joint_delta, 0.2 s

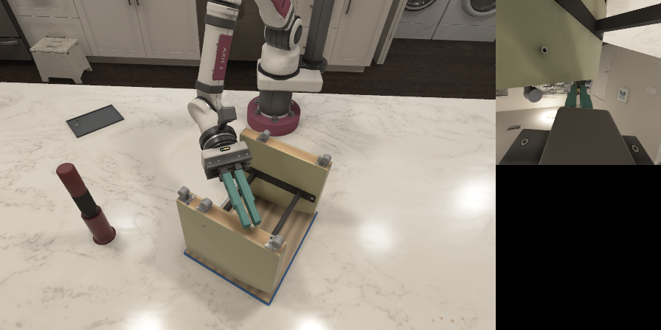R joints 29 40 118 101 77 -4, 525 -81 205, 91 37 -20, -38 92 -2, 6. Camera 796 -96 610, -69 2 -72, -1 100 4

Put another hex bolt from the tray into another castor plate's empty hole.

R498503503508504468494
